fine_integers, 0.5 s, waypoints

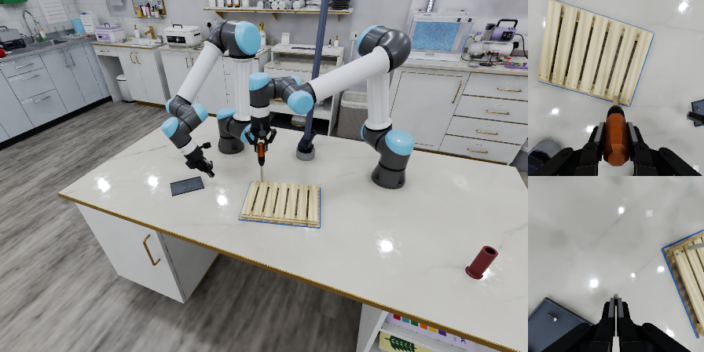R 393 -347 68, -22 38 -90, 18 92 34, 2. L 321 -116 214, 1 0 -100, 49 -87 1, 29. Camera 1223 292 805, -73 -32 -60, -39 92 -3
39342,-34737,6752,-1929,-28276,-5390,174,32117,-11612,21389,30333,8032,124,2879

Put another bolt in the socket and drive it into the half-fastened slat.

38056,-28775,7476,-9650,-22542,-6034,0,32109,-11591,21053,30212,8005,131,1000
